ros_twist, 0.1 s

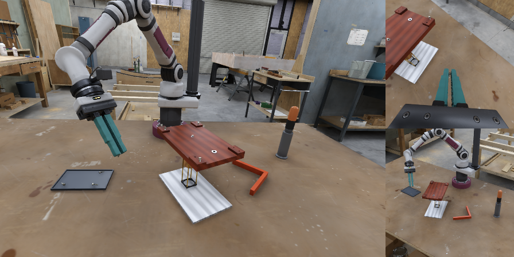R 473 -147 168, 45 47 -76, 71 -70 -1, 6. Camera 910 -54 407, -91 16 -38, 15 99 7

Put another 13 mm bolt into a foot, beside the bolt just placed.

twist: {linear: {x: 0.114, y: 0.186, z: 0.098}, angular: {x: 0.58, y: -0.56, z: 0.11}}
gripper: {position: 0.000}
